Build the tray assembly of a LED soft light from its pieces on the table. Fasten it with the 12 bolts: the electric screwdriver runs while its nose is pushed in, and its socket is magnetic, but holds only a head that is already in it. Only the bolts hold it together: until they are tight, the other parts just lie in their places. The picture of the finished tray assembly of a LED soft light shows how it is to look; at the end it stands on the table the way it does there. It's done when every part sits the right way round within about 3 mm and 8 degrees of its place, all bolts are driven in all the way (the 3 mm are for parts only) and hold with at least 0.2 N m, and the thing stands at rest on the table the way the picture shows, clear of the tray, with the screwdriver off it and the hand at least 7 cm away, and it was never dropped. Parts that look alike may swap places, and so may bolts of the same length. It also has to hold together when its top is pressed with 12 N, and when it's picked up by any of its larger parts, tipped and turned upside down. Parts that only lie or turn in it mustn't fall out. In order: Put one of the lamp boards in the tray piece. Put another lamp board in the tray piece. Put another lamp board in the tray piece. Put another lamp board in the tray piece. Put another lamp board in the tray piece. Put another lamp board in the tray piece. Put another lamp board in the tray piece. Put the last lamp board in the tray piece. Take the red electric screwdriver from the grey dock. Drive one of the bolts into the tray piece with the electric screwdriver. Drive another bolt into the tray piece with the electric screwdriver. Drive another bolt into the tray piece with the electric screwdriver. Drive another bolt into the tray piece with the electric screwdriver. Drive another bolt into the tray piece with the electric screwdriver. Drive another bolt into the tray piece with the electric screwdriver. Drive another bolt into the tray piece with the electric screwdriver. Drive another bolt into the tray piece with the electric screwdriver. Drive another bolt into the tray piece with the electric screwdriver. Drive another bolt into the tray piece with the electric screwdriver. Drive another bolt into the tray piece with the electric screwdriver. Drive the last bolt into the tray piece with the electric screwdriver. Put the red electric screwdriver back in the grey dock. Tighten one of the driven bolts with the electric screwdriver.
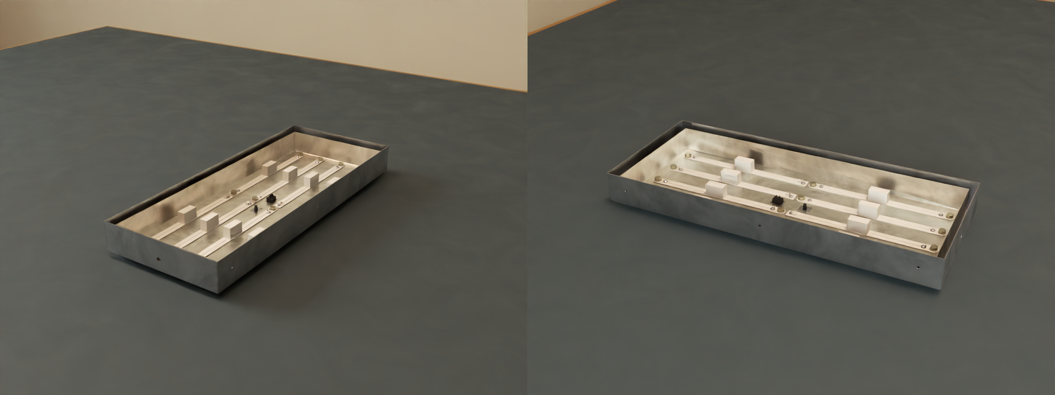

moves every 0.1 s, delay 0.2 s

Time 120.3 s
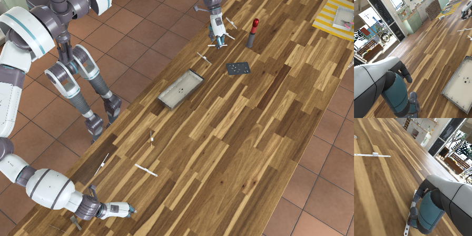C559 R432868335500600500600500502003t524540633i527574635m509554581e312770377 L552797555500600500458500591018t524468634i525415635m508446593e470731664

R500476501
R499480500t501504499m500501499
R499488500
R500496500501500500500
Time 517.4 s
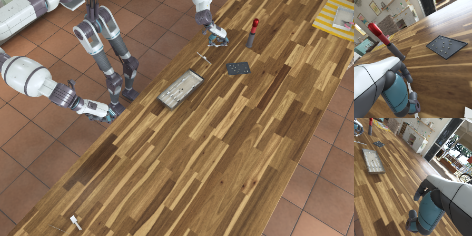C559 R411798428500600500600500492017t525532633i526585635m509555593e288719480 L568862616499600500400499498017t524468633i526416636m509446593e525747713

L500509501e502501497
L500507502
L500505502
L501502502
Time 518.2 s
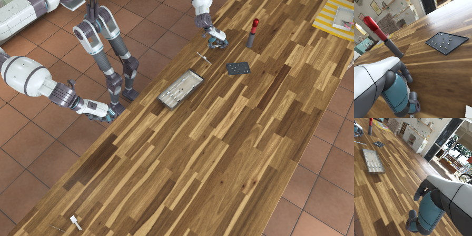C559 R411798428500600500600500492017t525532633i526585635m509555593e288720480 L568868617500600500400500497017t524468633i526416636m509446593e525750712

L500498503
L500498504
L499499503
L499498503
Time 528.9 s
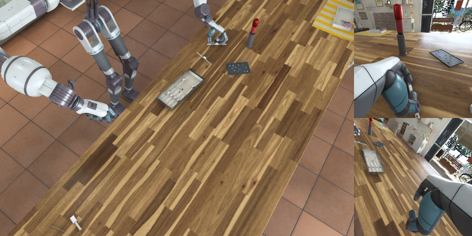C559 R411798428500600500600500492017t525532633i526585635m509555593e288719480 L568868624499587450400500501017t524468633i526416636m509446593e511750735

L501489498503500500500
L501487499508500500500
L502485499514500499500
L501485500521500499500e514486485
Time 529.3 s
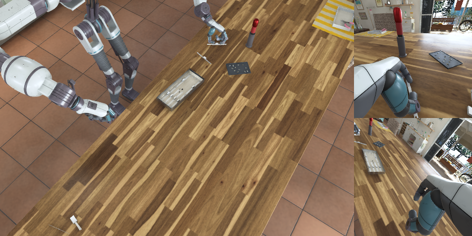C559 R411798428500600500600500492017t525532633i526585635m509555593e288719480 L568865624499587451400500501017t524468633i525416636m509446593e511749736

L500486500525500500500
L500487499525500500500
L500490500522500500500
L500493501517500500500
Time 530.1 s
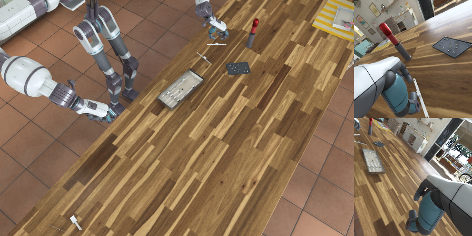C559 R411798428500600500600500492017t525532633i526585635m509555593e288719480 L568856626500600498400500501017t524468633i525416636m509446593e520742724

hold
L500500500
hold
hold
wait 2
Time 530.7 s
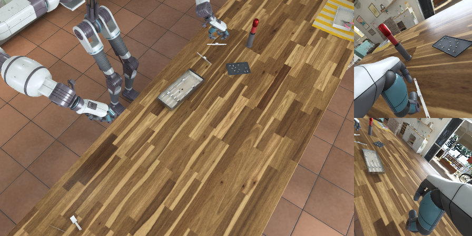C559 R411798428500600500600500492017t525532633i526585635m509555593e288719480 L568856626500600500400500501017t524468633i525416636m509446593e521742724

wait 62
L500502500
L500505500
L500511501e503502495
L501516501
L501519501
L500519500
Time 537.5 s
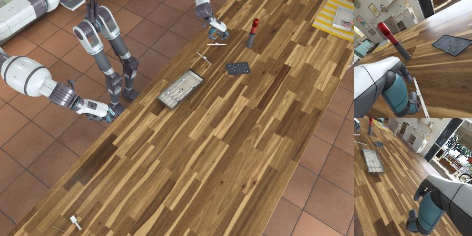C559 R411798428500600500600500492017t525532633i526585635m509555593e288720480 L568858626500600500400500501017t524468633i525416636m509446593e521743723

L500517500
L500512500
L501507500
L500505500
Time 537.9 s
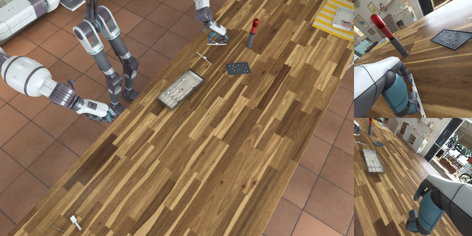C559 R411798428500600500600500492017t525532633i526585635m509555593e288720480 L569866626500600500400500501017t524468633i525416636m509446593e522746720

hold
hold
hold
hold
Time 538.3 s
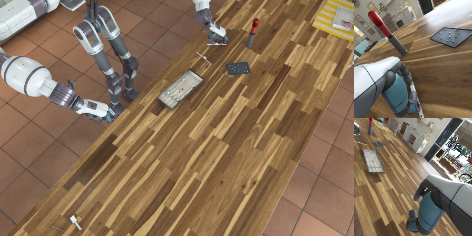C559 R411798428500600500600500492017t525532633i526585635m509555593e288720480 L569868626500600500400500501017t524468633i525416635m509446593e522747719

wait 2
L500501500
L500502500i500499499
hold
L500502500t500498500i500502500
Lt500495500i501504501
hold
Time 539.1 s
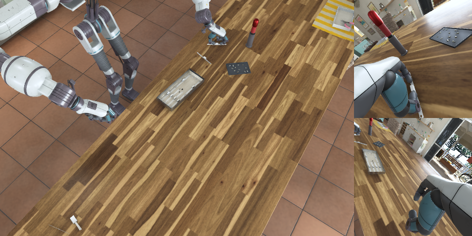C559 R411798428500600500600500492017t525532633i526585635m509555593e288720480 L569868626500600500400500501017t524468633i526415634m509446593e522747719

Li501504501
L499502500t500503500i499500500
Lt500501499i500501499m500500498
Lt500499499i500502499m500501496
Lt500497499i500503499
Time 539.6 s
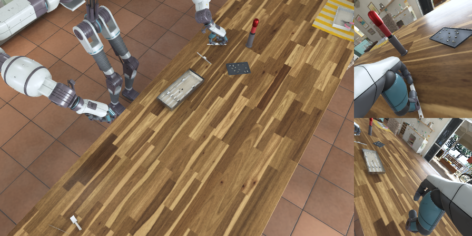C559 R410798428500600500600500492017t525532633i526585635m509555593e288720480 L569868626500600500400500501011t524464633i526420635m509446593e522747719

Li500503500m500500496
Lt500497500m500500496
Li500502501m500500496
L501501500i500502500m500500496
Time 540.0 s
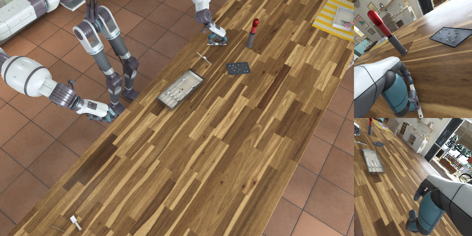C559 R411798428500600500600500492017t525532633i526585635m509555593e288720480 L569869626500600500400500501009t524463632i526423633m509447589e522748719

L501502500t500497499i500502500m500500496
Lt500496499i500502500m500500496
Lm500500496
Li500502500m500499497
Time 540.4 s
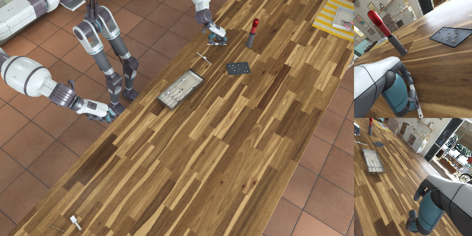C559 R410798428500600500600500492017t525532633i526585635m509555593e288720480 L568869626500600500400500501007t524462632i527425634m509446583e522748719

hold
Lt501496499m500498499
hold
Le465560530
L501501501
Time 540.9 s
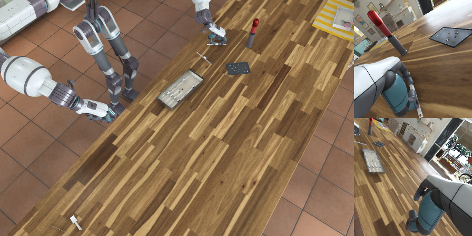C559 R410798428500600500600500492017t525532633i526585635m509555593e288720480 L568869626500600500400500501006t524461632i527426634m509445579e522748719

L501499505i500502500
L502495508
L502488508t501498500
L502480503t500497500i500504499
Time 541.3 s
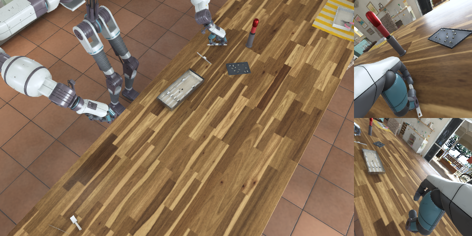C559 R411798428500600500600500492017t525532633i526585635m509555593e288720480 L568868625499600500400499502005t524460632i527425634m509444579e517758724

L501475499i501504499
L500478499
L501483500t501496499
L500491500i501504498
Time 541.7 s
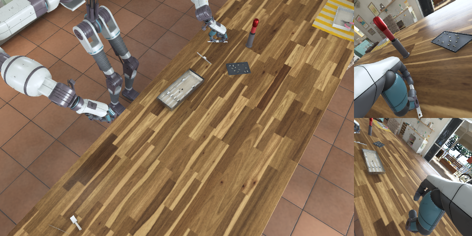C559 R411797428500600500600500492017t525532633i526585635m509555593e288720480 L569861626500600500400500501005t524460633i527426635m509444579e513760729

hold
L500500500i500504498
hold
hold
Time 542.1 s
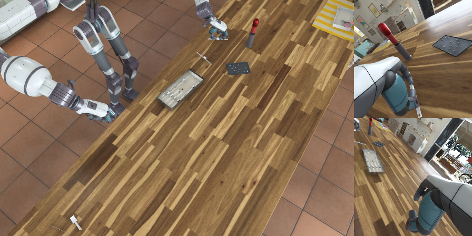C559 R411798428500600500600500492017t525532633i526585635m509555593e288720480 L569856626500600500400500501005t524460633i527426635m509444579e513758730

hold
L500500500
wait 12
Lt500496499
hold
hold
hold
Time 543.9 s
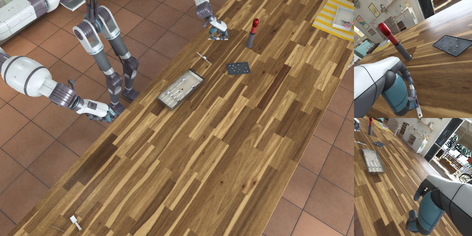C559 R411798428500600500600500492017t525532633i526585635m509555593e288720480 L569857626500600500400500501005t524460633i527426635m509444579e513758730

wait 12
Lt501496499
hold
hold
hold
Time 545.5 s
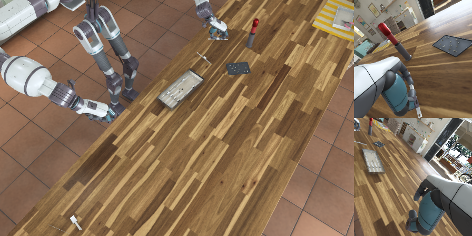C559 R411798428500600500600500492017t525532633i526585635m509555593e288720480 L569857626500600500400500501005t524460633i527426635m509444579e513758730

hold
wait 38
Le503493498
Le506487496
Le508485495
